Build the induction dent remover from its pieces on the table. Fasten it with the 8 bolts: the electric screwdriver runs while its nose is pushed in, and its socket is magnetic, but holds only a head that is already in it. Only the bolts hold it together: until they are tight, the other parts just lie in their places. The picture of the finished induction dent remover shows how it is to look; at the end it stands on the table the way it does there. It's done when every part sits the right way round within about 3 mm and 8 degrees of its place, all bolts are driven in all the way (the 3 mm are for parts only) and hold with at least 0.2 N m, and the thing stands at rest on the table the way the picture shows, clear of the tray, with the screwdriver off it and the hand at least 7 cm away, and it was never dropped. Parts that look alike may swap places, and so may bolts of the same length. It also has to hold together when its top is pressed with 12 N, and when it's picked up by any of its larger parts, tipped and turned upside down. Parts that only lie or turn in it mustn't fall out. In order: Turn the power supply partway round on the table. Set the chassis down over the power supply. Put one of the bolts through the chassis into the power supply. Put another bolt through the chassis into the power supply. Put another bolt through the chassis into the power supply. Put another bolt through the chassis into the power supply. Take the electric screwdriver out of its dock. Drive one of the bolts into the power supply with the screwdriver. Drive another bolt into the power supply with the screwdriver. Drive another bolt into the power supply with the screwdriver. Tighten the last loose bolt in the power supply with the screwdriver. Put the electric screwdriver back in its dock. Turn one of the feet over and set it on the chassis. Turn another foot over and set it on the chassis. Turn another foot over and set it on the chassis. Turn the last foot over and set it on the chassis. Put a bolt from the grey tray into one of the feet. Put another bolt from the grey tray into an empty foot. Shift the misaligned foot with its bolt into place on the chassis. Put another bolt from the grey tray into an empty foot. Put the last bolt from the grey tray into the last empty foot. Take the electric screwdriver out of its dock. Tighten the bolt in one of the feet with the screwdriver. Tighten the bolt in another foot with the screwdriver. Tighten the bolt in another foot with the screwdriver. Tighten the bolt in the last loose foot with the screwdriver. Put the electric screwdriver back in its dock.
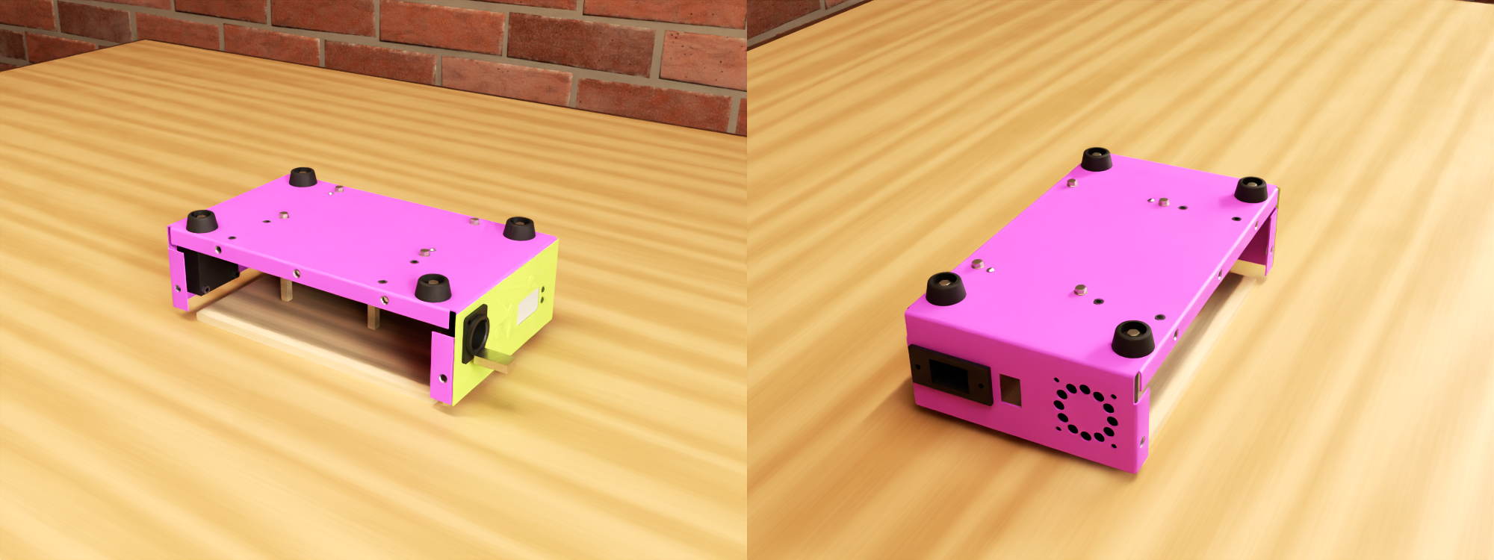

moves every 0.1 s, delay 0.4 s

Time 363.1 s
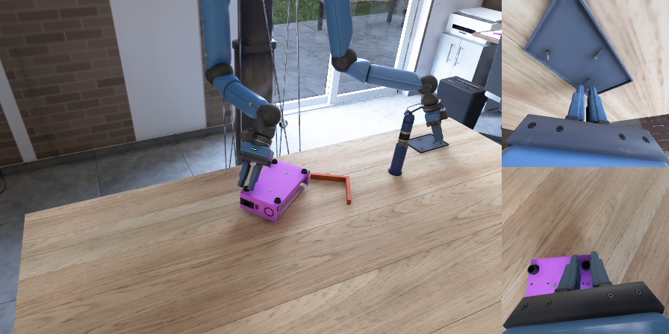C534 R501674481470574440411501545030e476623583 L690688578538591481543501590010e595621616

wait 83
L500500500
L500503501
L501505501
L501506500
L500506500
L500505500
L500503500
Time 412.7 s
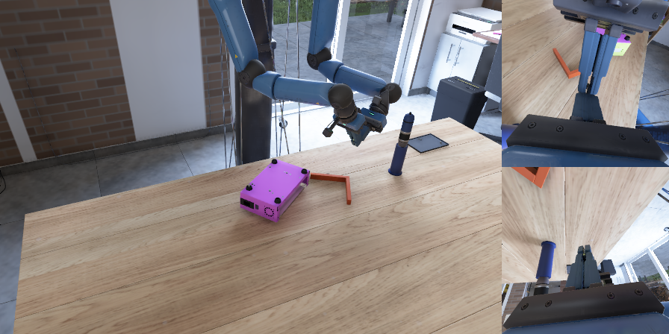C534 R597664541542583538432501574006e506616563 L596670540441557443431500572009e573623626

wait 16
R500499500 L501499501
R500498500 L502497503
R499496500 L505495505
R497494499 L509494507502499500503
R492495492 L517497509506497499500
R486495483501501501500 L525502512511494497492
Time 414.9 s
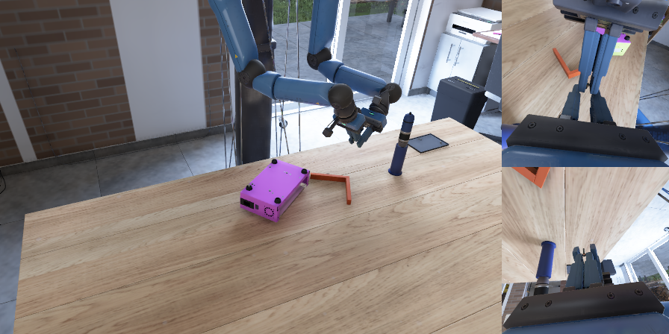C534 R597664541542583538432501574006e506616563 L596670540441558443431500572022e573623626

R477497473 L533507516516490496500
R469500466501501501500 L540512518521486494487
R465503463501501501500 L543514519524484493500
R465504462501502500500 L543514520525484493500
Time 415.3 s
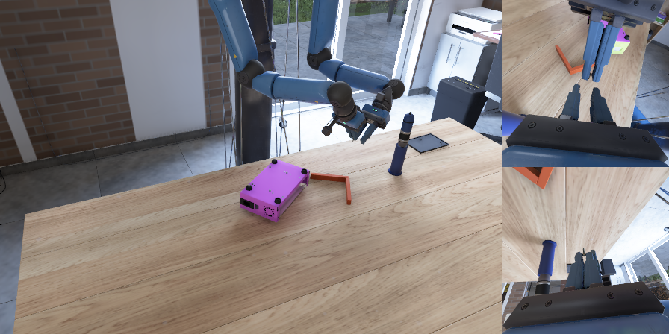C534 R594662539542583538432500574006e504616562 L602668544444562445428496569022e573623625

R466503461501502500500 L543513520524484492500
R468502462501502501500 L542512520523483492500
R467501462500502501500 L540511520522483493500
R464501462500502500500 L539509521521483493500
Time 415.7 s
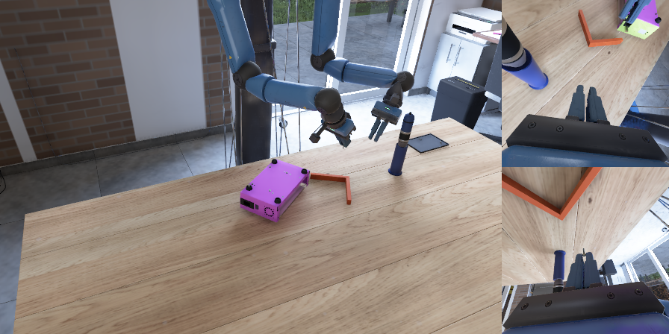C534 R580662523542582538434498575006e500616557 L620674553460582458414483549010e578623622

R463502462500503500500 L538508522520482495500
R463503462500503500500 L537508524520482496500
R464501463499503500500 L537508527519482497500
R463498466499503500500 L538509528518482497500
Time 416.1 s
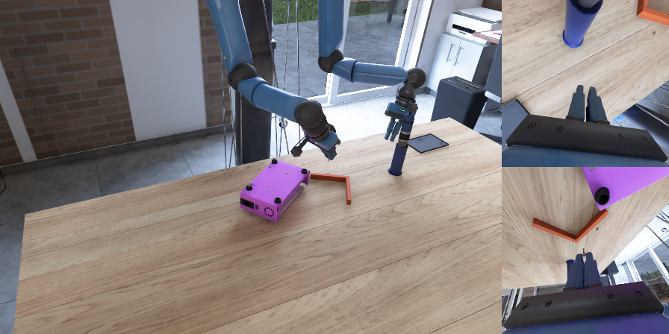C534 R568663508543582538436497577006e498614551 L636678561475594478405480522010e584622618

R461498468499503500500 L538507527519482497500
R460500468498504500500 L536504526520482497500
R462503471498504500500 L532502524520484498500
R467507475499503500500 L527503521518486498500
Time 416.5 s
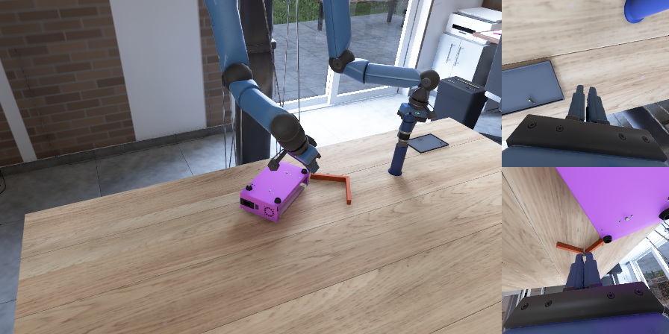C534 R551664490545582536440498580006e494611542 L652682572483599501402483489010e594620613

R477509482499502500500 L520505515514490499500
R486509490 L511507510509495499500
R494507496499501501500 L504506505504498499500
R498504499 L501505502
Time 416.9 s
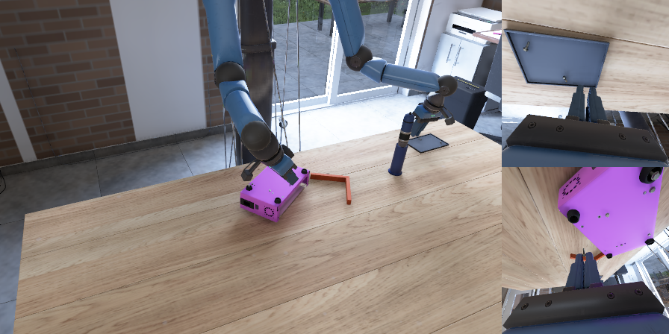C534 R534664476548582532444500583006e488608534 L668684584482595525409493460010e609615606

R499503501
L500501500
L500500500
hold
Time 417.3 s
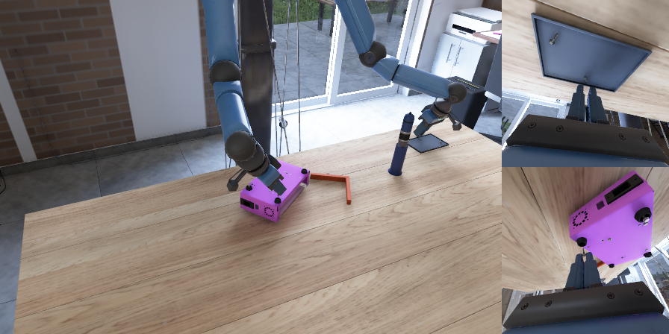C534 R527668470548582530446501584006e486605530 L673687589480591537413501450010e617610602

hold
hold
hold
hold
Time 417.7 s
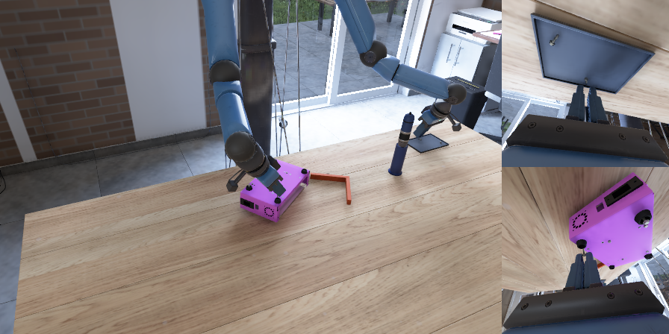C534 R527669470548583530446501584006e485605530 L674688589480591537413501450010e617610602

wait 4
R500502499
R500506498
R501506499
R501505500
R501503500
hold
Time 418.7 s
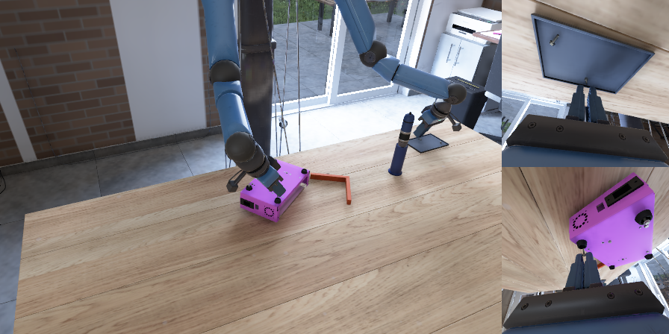C534 R527669470548582530446501584006e486605529 L674688590480591537413501450010e617610602

hold
hold
hold
hold
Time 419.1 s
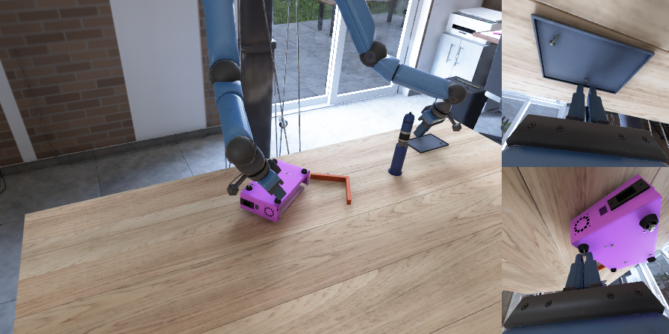C534 R527671470548583530446501584006e486604529 L674688589480591537413501450010e617610602

R500501500
R500502500
hold
hold
hold
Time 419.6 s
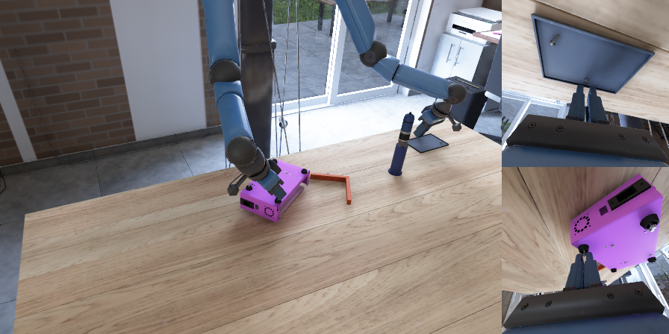C534 R527672470548583530446501584006e486604529 L674688589480591537413501450010e617610602

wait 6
R499499499
R498498499
R499498499
R500499500500500500514
R500499500500500500504
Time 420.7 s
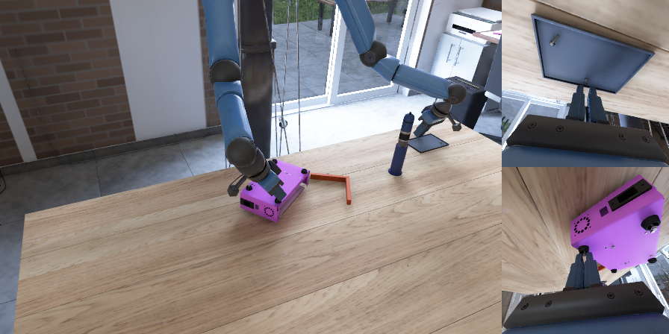C534 R527672470548583530446501584006e486604528 L674688589480591537413501450010e617610602

hold
hold
hold
hold
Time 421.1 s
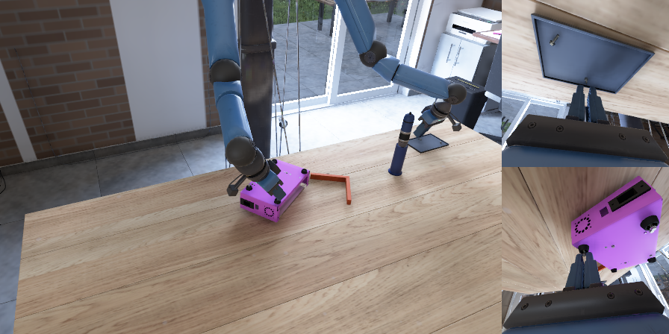C534 R527671469548583530446501584006e486604528 L674688589480591537413501450010e617610602

hold
hold
hold
hold
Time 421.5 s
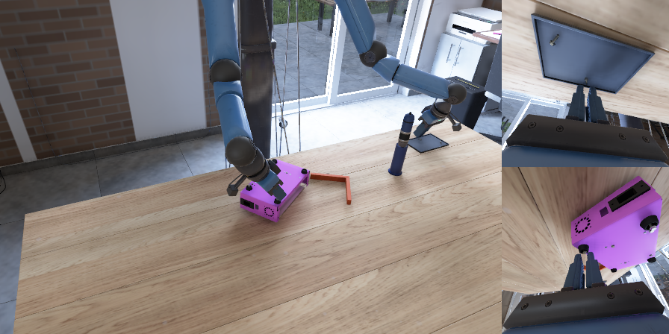C534 R527671469548583530446501584010e486604528 L674688589480591537413501450010e617610602

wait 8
R500500500500500500518
hold
hold
hold
hold
hold
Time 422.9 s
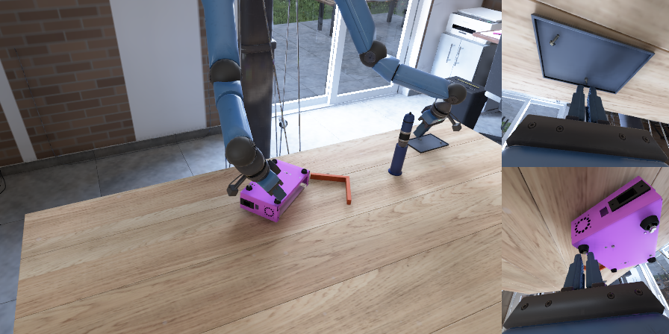C534 R527672469548583530446501584011e486604528 L674688589480591537413501450010e617610602

hold
R499502500
R499504500
R499505499
R499505499
hold
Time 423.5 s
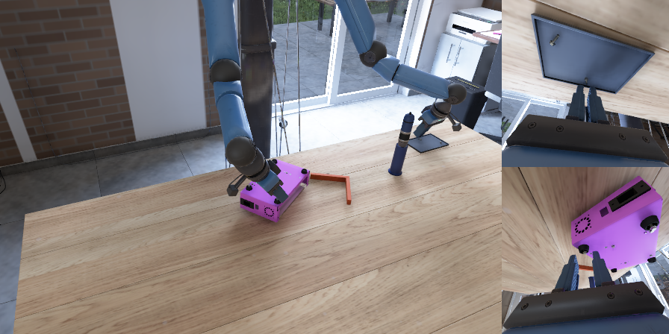C534 R527672469548583530446501584028e486604528 L674688589480591537413501450010e617610602

hold
R500500500500500500472
hold
hold
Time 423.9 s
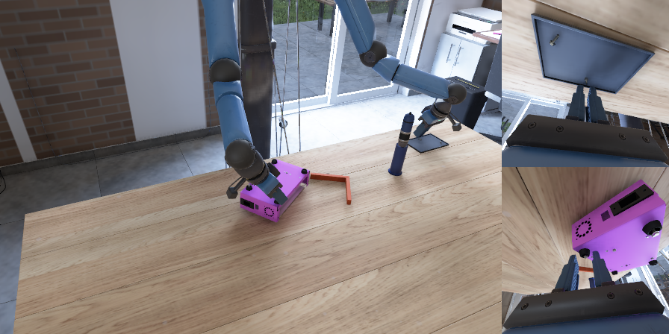C534 R527674469548582530446501584028e486603527 L674688589480591537413501450010e617610602

hold
hold
hold
hold
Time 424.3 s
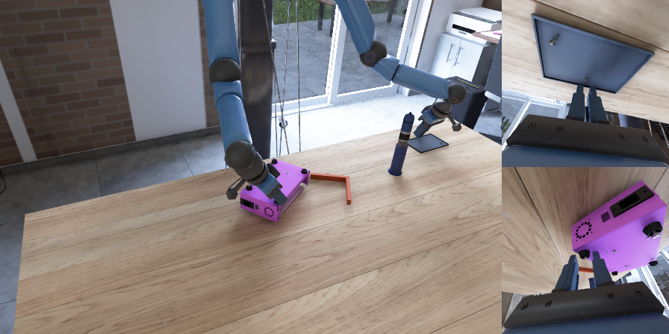C534 R527674469548582530446500584028e486603526 L674688590480591537413501450010e617610602

R500499502
R501499503
R500500501
R498500498
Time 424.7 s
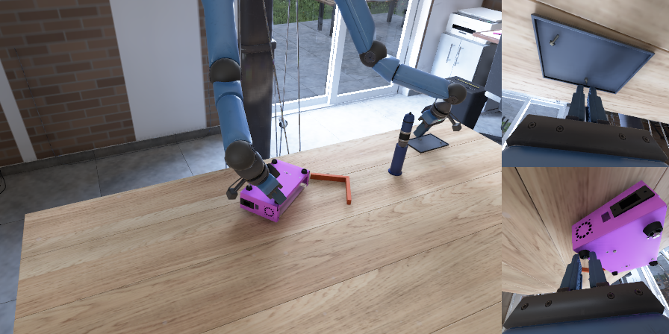C534 R527674469548582530446501584018e486603527 L674688589480591537413501450010e617610602

R500499498
R503499500
R501499501
R498499501
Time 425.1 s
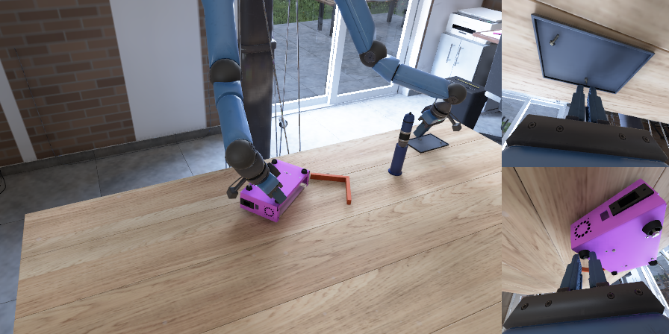C534 R527674470548583530446501584018e486603527 L674688590480591537413501450010e617610602

hold
R500500499
R501500500
R502500502
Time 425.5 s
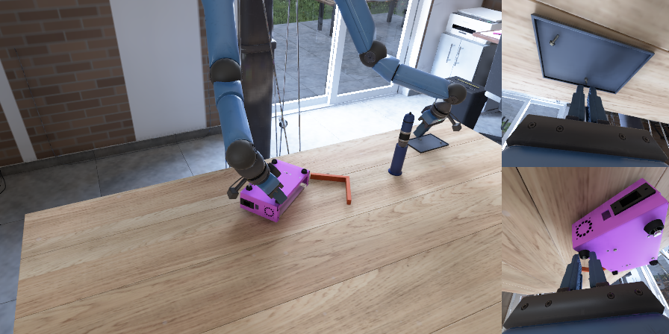C534 R527674469548583530446501584018e486603527 L674688589480591537413501450010e617610602

R500500502
R498500500
hold
R500500500500500500514
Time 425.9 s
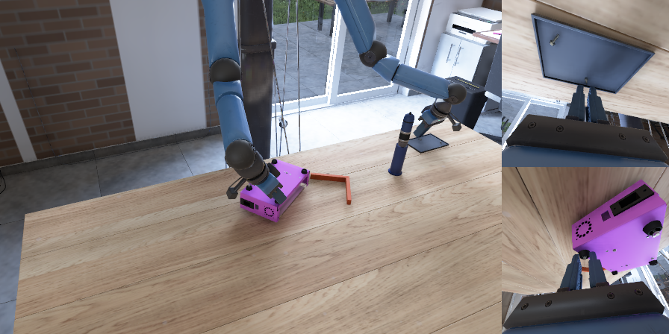C534 R527674469548582530446501584018e486603527 L674688589480591537413501450010e617610602

R501500500500500500510
hold
hold
R500499501
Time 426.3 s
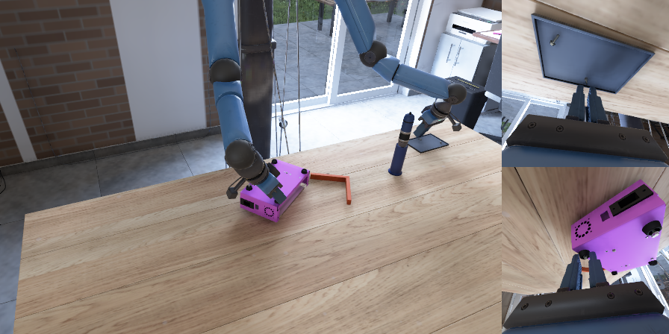C534 R527674469548582530446501584018e486603527 L674688590480591537413501450010e617610602

R500495501
R500492501
R500493500
hold
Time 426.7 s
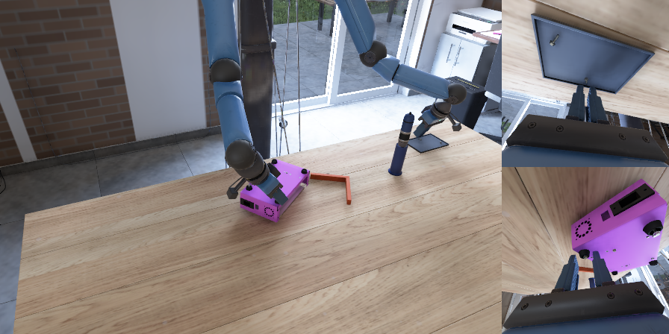C534 R527674469548582530446501584028e486603527 L674688589480591537413501450010e617610602

hold
hold
hold
hold
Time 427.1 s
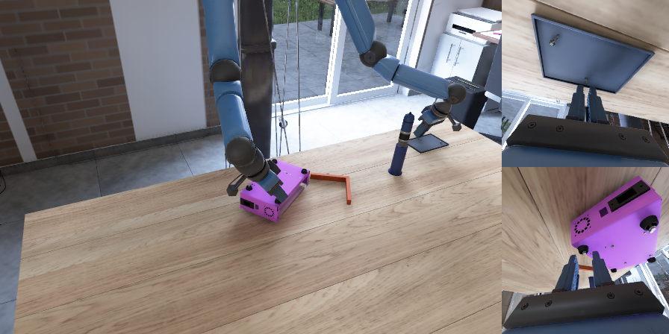C534 R527671470548583530446501584028e486604528 L674688590480591537413501450010e617610602

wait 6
R500502500
R500504499
R501505499
R501505500
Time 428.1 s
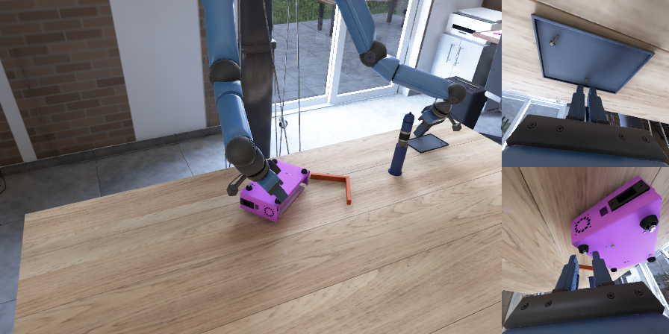C534 R527671469548582530446501584028e486604528 L674688589480591537413501450010e617610602

R500503501
hold
hold
R500500500500500500472
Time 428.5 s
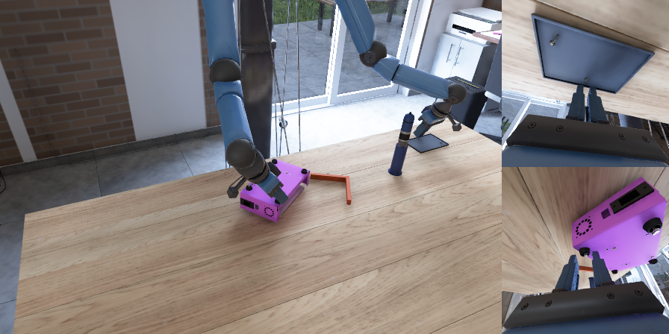C534 R527673469548582530446501584028e486603527 L674688589480591537413501450010e617610602

hold
hold
hold
hold
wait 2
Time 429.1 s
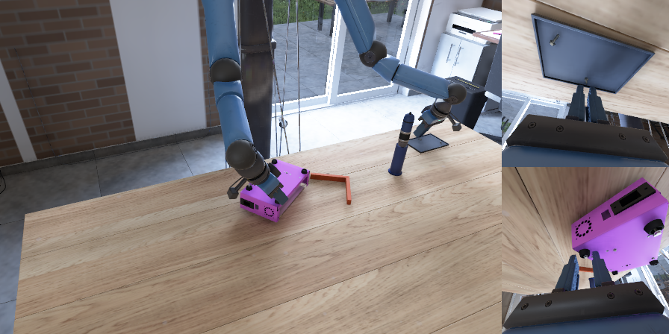C534 R527674469548582530446500584028e486603527 L674688590480591537413501450010e617610602

R498499502
R497499502
R499499500
R501499498
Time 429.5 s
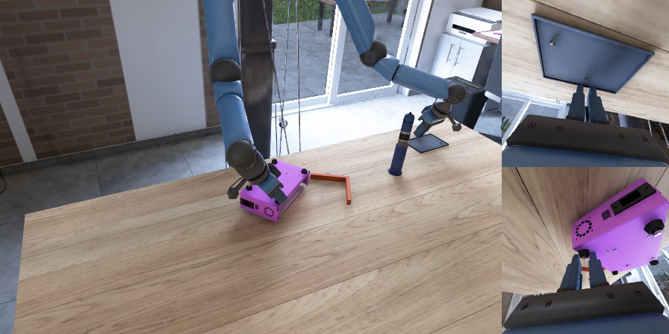C534 R527674469548582530446501584018e486603527 L674688589480591537413501450010e617610602

R502500500
R501501502
R499501501
R497501500
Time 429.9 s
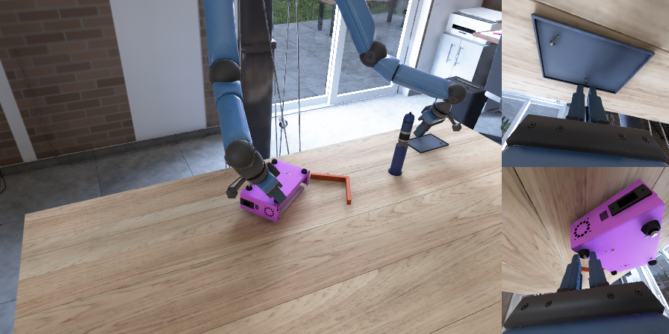C534 R527673470548582530446501584018e486603527 L674688590480591537413501450010e617610602

R499500499
R502500499
R501500501
R499500501
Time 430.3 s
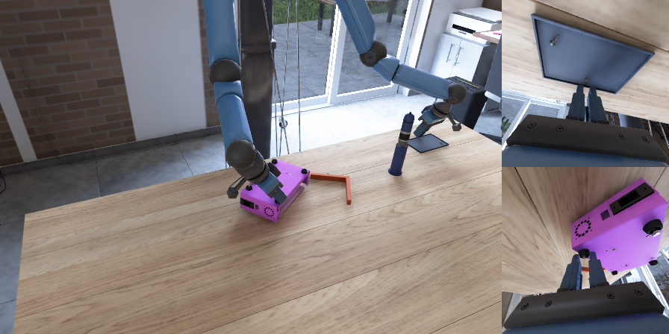C534 R527674470548582530446501584018e486603527 L674688589480591537413501450010e617610602

R499500499
hold
hold
R500500500500500500514
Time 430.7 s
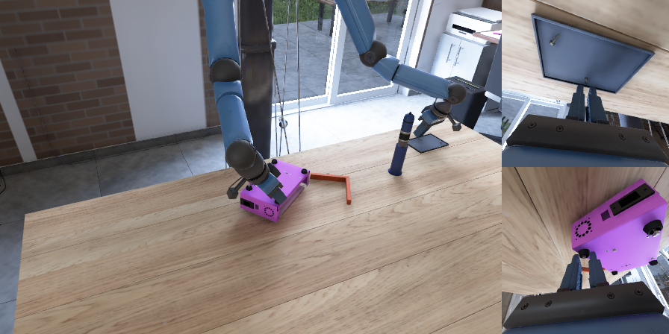C534 R527674469548582530446501584018e486603527 L674688589480591537413501450010e617610602

R500500500500500500510
hold
hold
R500498500
